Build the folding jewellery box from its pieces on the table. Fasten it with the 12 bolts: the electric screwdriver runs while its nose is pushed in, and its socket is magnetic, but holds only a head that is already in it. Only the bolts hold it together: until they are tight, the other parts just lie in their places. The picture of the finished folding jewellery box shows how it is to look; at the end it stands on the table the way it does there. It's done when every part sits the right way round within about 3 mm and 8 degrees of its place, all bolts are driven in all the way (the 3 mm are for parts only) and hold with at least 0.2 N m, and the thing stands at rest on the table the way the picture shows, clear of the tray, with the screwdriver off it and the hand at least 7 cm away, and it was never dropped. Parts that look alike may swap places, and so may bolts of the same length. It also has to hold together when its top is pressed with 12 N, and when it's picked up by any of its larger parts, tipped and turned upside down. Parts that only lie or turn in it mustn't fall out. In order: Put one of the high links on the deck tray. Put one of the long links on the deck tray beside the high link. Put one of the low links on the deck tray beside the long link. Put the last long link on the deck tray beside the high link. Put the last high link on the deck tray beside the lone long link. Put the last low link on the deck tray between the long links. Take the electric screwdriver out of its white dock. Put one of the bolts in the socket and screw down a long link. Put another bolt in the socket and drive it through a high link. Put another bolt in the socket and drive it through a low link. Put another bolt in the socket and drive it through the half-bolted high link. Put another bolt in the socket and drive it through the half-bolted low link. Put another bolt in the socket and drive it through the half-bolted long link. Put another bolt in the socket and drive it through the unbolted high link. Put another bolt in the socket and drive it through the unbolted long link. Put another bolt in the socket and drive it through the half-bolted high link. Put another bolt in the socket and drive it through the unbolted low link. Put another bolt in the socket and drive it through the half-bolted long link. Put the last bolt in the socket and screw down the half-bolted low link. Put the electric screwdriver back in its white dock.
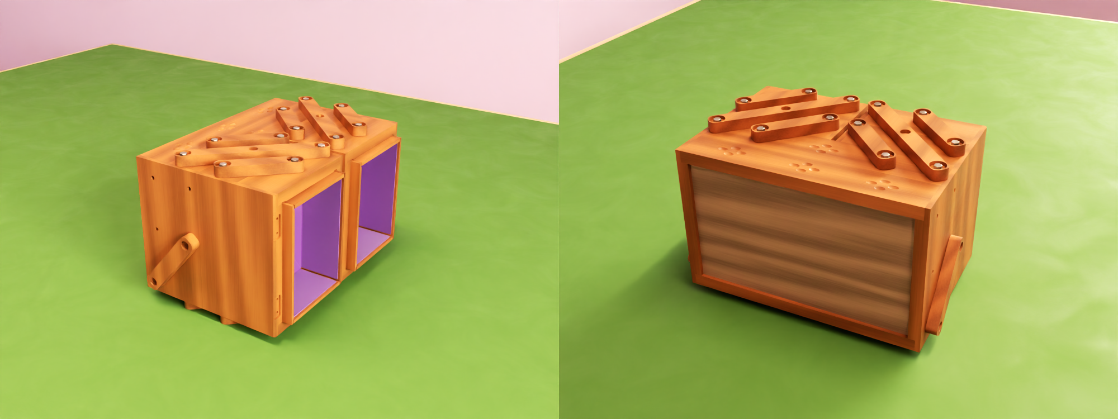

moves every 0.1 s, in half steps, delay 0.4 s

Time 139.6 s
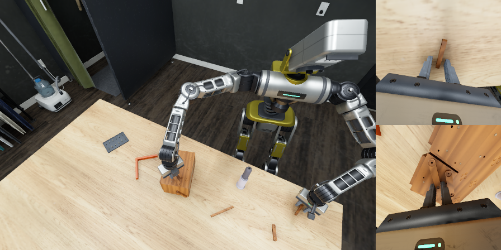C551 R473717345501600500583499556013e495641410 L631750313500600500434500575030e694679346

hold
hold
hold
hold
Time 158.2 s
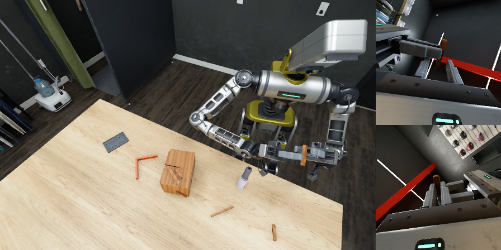C551 R590640326558439447578561514013e507682405 L590636331423439485559439447041e680712374

L517512503
L525520506504506498500
L529524506508514491504
R495506504 L525522506516528482500
R488512512499500502500 L516518508526542472500
R490520517494500517500 L509514508533546464500
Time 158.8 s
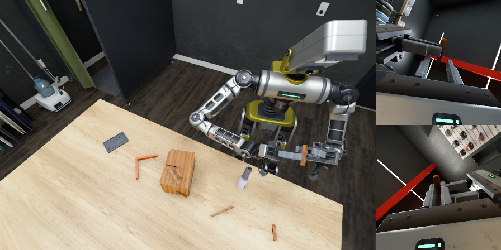C551 R590640326558439447578561514013e507682405 L593637331422439486558439446041e681713375

R495528520490500540500 L511512509536544459500
R505532522484498558500 L511514509537542457500
R512534523480494565500 L514514508539538456503e542412458
R513538522476490567500 L513512506536532456500
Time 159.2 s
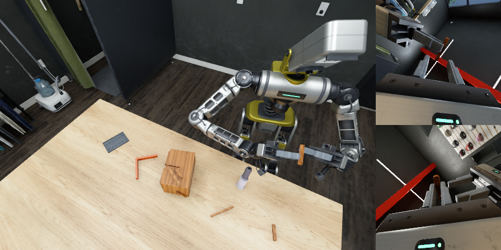C551 R588642327559439447576563513013e506682407 L597642333411454498532441426045e696706370

R513538522474488566500 L511510504531524460496
R513536522475486560500 L506508506523516470500
R512532519477486549500e497428489 L500506507515510479500
R508524514483488536500 L489504507510506487500
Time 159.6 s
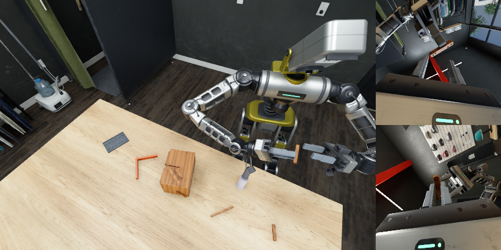C551 R590649332582464456542591503013e497667410 L600645335403483517490463408048e710685359

R506514509488490523500 L479502508
R504508505493494512500 L481498507
hold
L500500500
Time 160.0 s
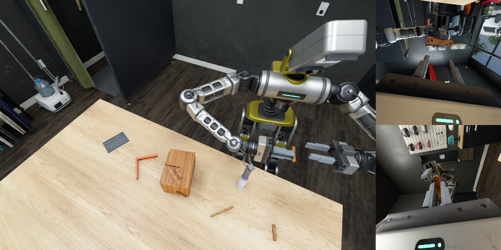C551 R592656336595493469503599487013e495650409 L601647336404499527474482405044e713674354

hold
R500500500500500500500
hold
hold
hold
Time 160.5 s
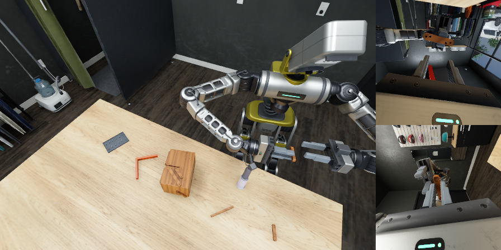C551 R593658337596500472496598483013e495645408 L598647337404500527473483405044e711673352

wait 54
R491502499506500501500 L501504498495500497500
R479506499514500504500 L508508495486500492506
R458510500527500509500 L515518490474500482500
R437514504541502513500 L520528486461500472500
R421520504549506516500 L526536483452502464500
R414526504555508517500 L533540480445506460500
R411526505560512517500 L534540478444512457500
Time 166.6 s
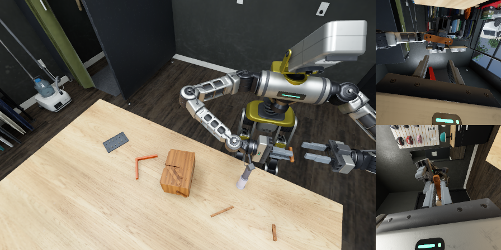C551 R590658337596502472494599488013e495644409 L598647337404504527473479406050e711672352

R409526504559516519500e496478526 L535540481447516456505
R408526505556518520500e493496524 L535540481448518455500
R407528507556520520500e494502517 L536540480451522454500
R408530505554524519500e497500512 L538540479455526452500
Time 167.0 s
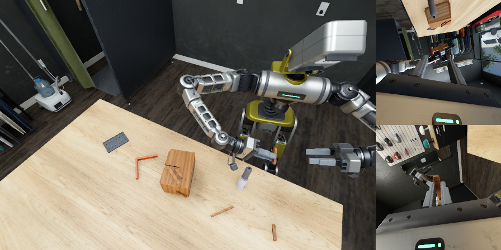C551 R574663338594523473484596524013e493633416 L604655333410537522462456418050e714662350

R410532502553528520500e500498504 L538538479458530449500
R410532502550530521500e500500500 L539536482463532449500
R409530504548532522500 L539534482465534449504
R409530504548536522500e504498493 L540534480469536446500
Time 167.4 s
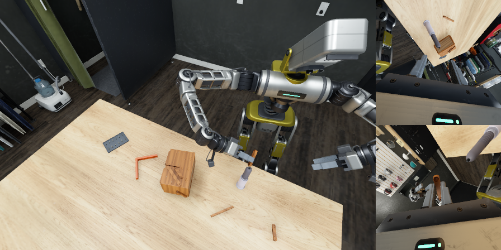C551 R554668339585547476478574564013e492631422 L612664329431572512435447446055e711654347

R407530503545538522500 L540532480475536445497
R406530501542540523500e504500486 L539528482478538444500e462464486
R406530501538542525500 L540526480482538445500e466442491
R408532505536544526500e502502485 L541526478488538442500e464434494
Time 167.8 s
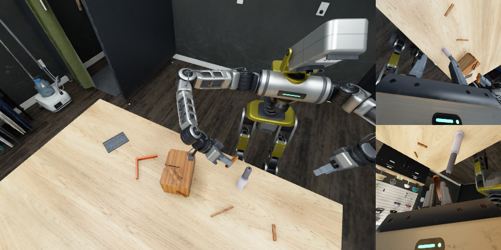C551 R533675340571568480487541590013e492630422 L621672325465594500408466479059e704647343

R409532508533546527500 L540524480493536442500e455434496
R407536507531548526500 L534520483494532448500e453442500
R408536505527548528500e505510477 L530516485499526455500e457450502
R410540506525548529500 L523512488502518466500e464464502
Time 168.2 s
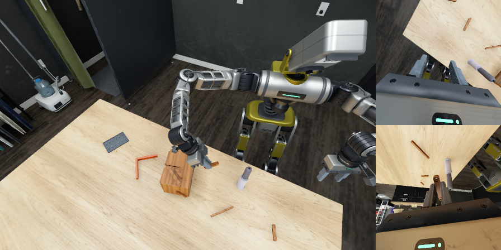C551 R513682340552584485512510599013e493630420 L630679321505599488401507510056e696639339

R411544505520550529500e505514477 L513508494501510479500
R414548504517550529500 L507504497500506488500e486490501
R417554502513546529500e507524469
R432558501508534521500
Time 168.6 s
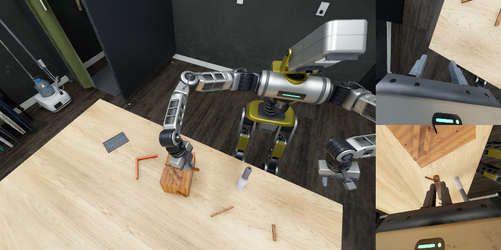C551 R492689342529595492547493588013e494631416 L638683317540589479417545533056e687626339

R452562502503520514500
R474552501502510508500
R489538498
R498522499 L500502500
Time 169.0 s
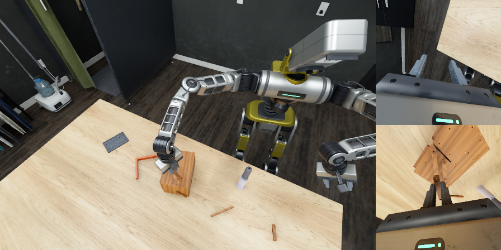C551 R473700342506600499577496564013e496635410 L640684315548585477424553537056e683624339

hold
hold
hold
hold
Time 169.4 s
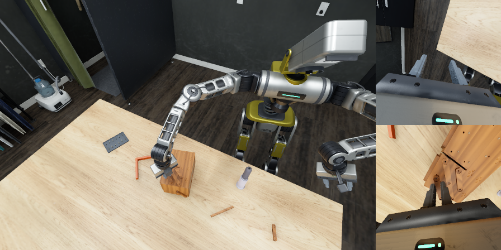C551 R466711343500600501583500555013e497640406 L640684316548585477424553537056e683624339

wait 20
R500506500
R502514501500498500500
R502518501
R500516500
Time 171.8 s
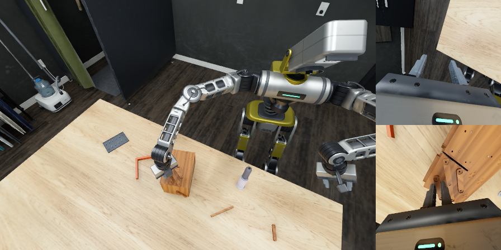C551 R466712343500600501583500556013e497641406 L640684316548585477424553537056e683624339

R500512500
R500510500
R501508498
R501508498
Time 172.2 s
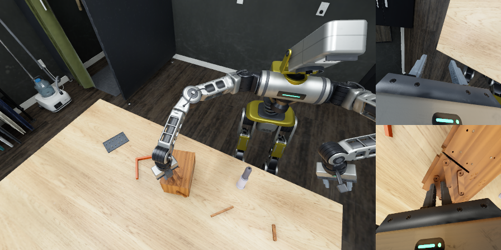C551 R466715343500600501583500557013e497642405 L640684316548585477424553537056e683624339

hold
hold
hold
hold
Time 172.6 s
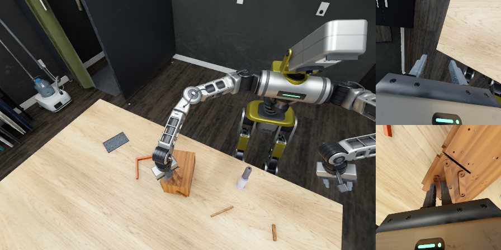C551 R466716343500600500583500556013e497643405 L640684316548585477424553537056e683624339

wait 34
R501508498498500499515
R501508498498500499506
R501504503
R503500502
R500494500
R498486499
R500472500
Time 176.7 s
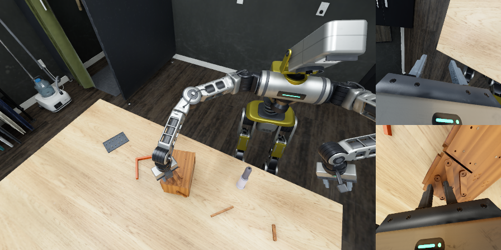C551 R466716342500600500583500556022e497643405 L640684315548585477424553537056e683624339

R511450497499498497500
R525432494495494492510
R551432489489488484500
R575440484482484475514
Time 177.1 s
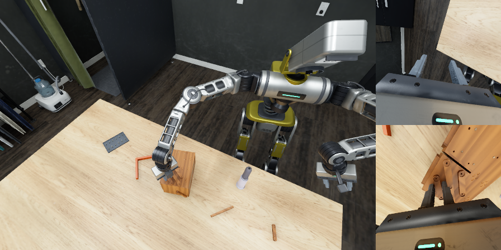C551 R466715343500600500583500556019e497642406 L640684316548585477424553537056e683624339

R591452480480482471500
R599462476477482472509
R602470475475482471500
R603474476475482471508
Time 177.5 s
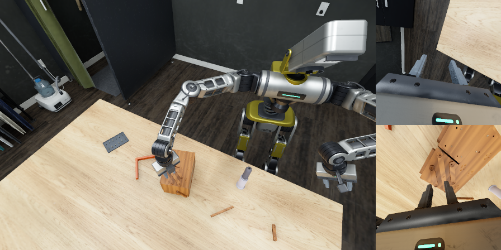C551 R472702341506600495580498560029e495637410 L640684316548585477424553537056e683624339

R604480474474482473500
R605484472473484475500
R606486475471484475500
R606486480469484474500
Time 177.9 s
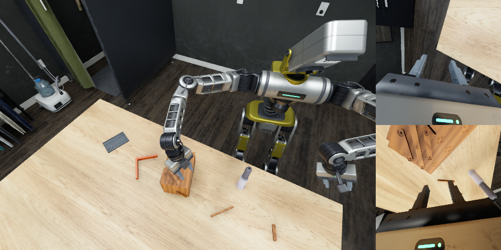C551 R493693337528594481570493571046e493636417 L640684316548585477424553537056e683624339

R604486479471486475500
R597488475470488477505
R586492477473488479500
R570494484477492484497
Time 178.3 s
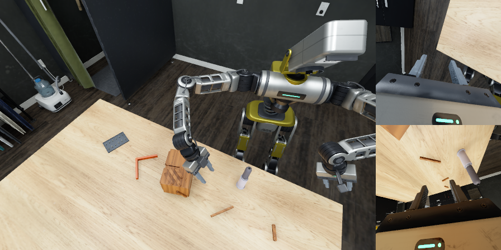C551 R516689331549582469558496581054e491639421 L640684315548585477424553537056e683624339

R551496489484496488500
R532498494491496492500
R516500496495498497500
hold
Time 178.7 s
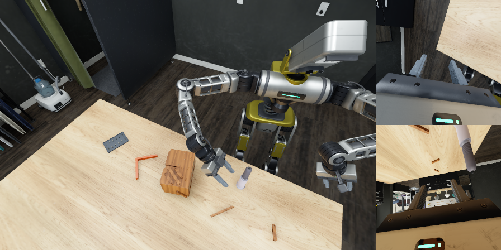C551 R538686327565564459550505586059e491644420 L640684316548585477424553537056e683624339

hold
hold
hold
hold
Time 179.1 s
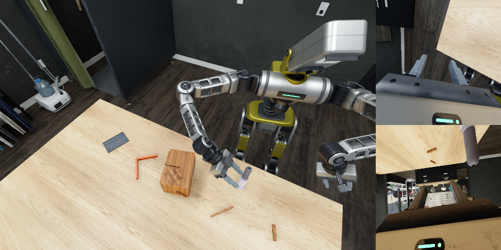C551 R546686325570556455548510587056e491646419 L640684316548585477424553537056e683624339

hold
R497500501 B500500497
R492500505 L493500500500502500500 B500500490
R483500513498504499500 L480500498500504500500 B500500478
R471500520498508499500e494494534 L467500496500508500500 B500500466
R465500528500510500500 L459498499500510500500 B500500456
R468500530500510500500 L459498499500510500500 B500500447
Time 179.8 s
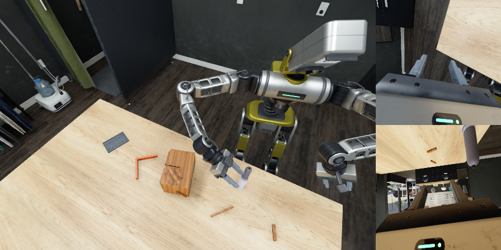C551 R545686325569556455548510587056e491646420 L639684315548585477424553537056e683624339

R471502529500508500500 L462500501500508500500 B500500439
R475500527500508500500 L466500503500508500500 B500500432
R481500524500506500500 L471500506500508500500 B500500427
R488500521500504500500 L478500505499506502500 B500500425
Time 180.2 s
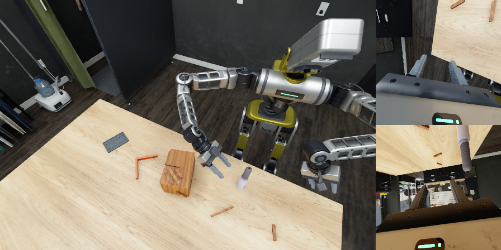C551 R530686337562556445561510579056e489645439 L621684314544585471430553548056e668623333

R491500515501504498500 L485500505 B500500424
R495500509 L492500502500502500500 B500500424
R500500504 B500500425
R501500498 L503500499 B500500430
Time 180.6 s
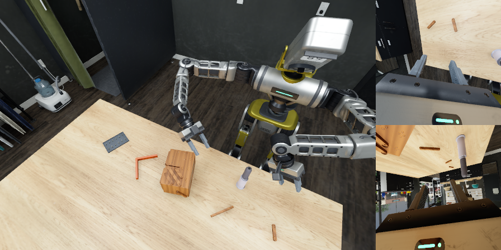C551 R507686365546556430579510560056e494646473 L589684318535585460445553565056e640624327

R504500489502498501500 L510500495499498502500 B500500436
R505500480502496501500 L516500489499496502500 B500500443
R507500474500494500500 L519500484500494500500 B500500452
R505500468500492500500 L523500481500492500500 B500500462
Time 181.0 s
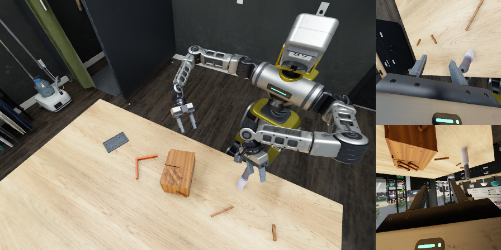C551 R493686395527555421592510538056e507646504 L561684329524585453463553577056e612624326

R507500462500492500500 L529500480500492500500 B500500472
R507500457500492500500 L531500476500492500500 B500500483
R505500456499490502500 L532500475500490500500
R507500457500490500500 L531502476500490500500
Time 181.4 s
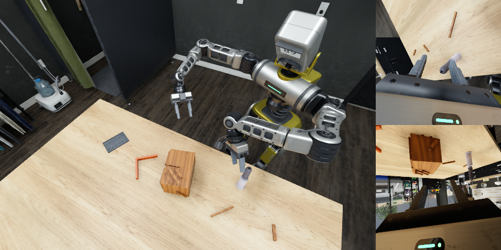C551 R488686415515556418597510524056e519646520 L545684339516585449475553581056e595624327

R505500468500494500500 L523502481500492500500
R503500483 L513500489
R500500496
R501500498500498500500 L503498499
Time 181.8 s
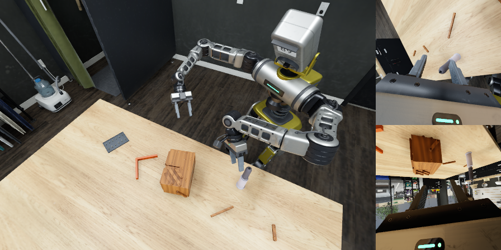C551 R488686414516556418596510526056e519646518 L546684339516585449474553581056e594624325

hold
L500500500
hold
hold
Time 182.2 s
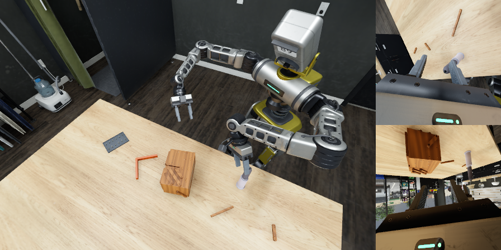C551 R489686409518556419595510528056e516646514 L550684336518585450471553580056e598624322

L500500500
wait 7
L495510497e497496505
L486524492e492492509
L475542483
L463560476500498500500
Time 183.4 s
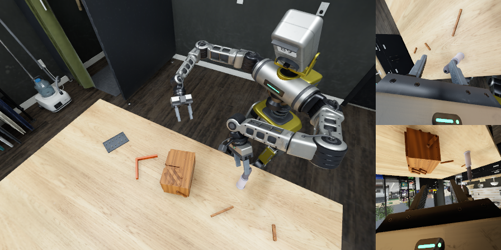C551 R489686409519556419595510529056e516646514 L550684336518585450471553580056e598624322

L458580470
L454590468
L457594467
L458594470502500501500
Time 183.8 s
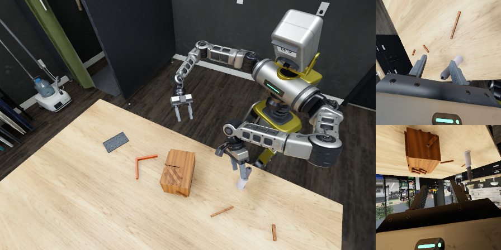C551 R489686409519556419595510529056e516646514 L546691333518585450471553580056e596624324

L463598473
L468602476499498502500
L476594481
L484580488
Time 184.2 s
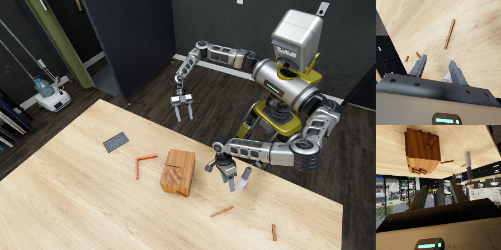C551 R489686409519556419595510529056e516646514 L537711326519585451470553579056e588636326

L491556495
L496536502
L499518502
hold
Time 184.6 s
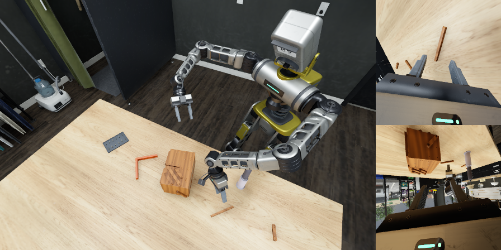C551 R489686409519556419595510529056e516646514 L530732321520585451469553579056e582650332

hold
hold
hold
hold
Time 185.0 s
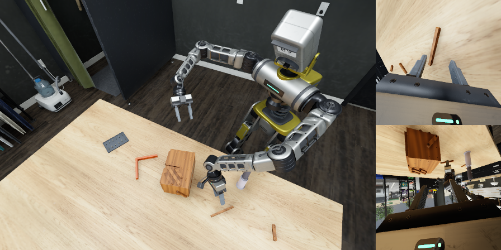C551 R489686409519556419595510529056e516646514 L530739321519585451469553579056e580656334

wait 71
L504502498506500501493
L510504492516500505500
L516506482525500508488
L524510475535502512500
L529514471540502515493
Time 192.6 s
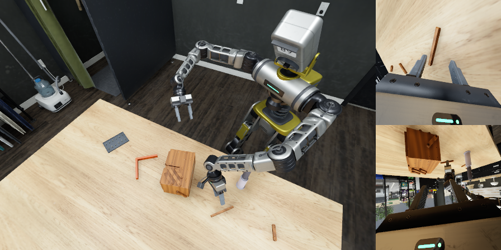C551 R489686409519556419595510529056e516646514 L530739321519585451469552579056e580656334

L528518473542502516500
L523524477541502513500
L518534483537502513500
L511538490524500510500
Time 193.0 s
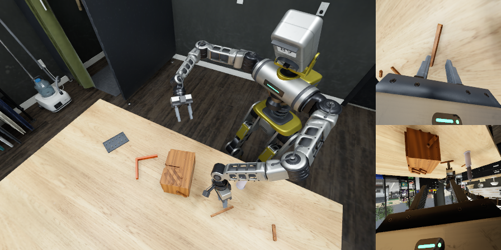C551 R489686409519556419595510529056e516646514 L534740317512595471466532589030e589655325

L505532496
L500520500502500501500
hold
L500502500500500500470
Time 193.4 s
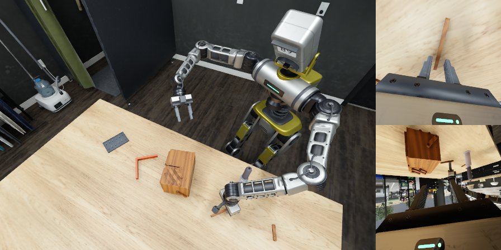C551 R489686409519556419595510529056e516646514 L539747313501600499466502594030e602659317

hold
hold
hold
hold
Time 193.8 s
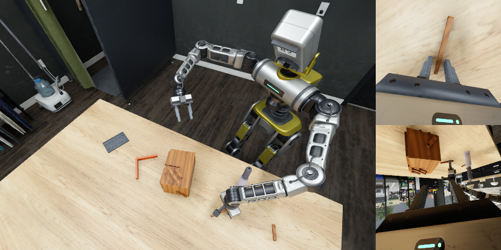C551 R489686409519556419595510529056e516646514 L539750312500600501466499594030e603662317

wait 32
R500500500500500500503
R504496498495498501500 L502490501
R510490495488494504494 L502474501
R518478490478490510500 L501450503503498502500
R526468483465486516495 L498426508509498505500
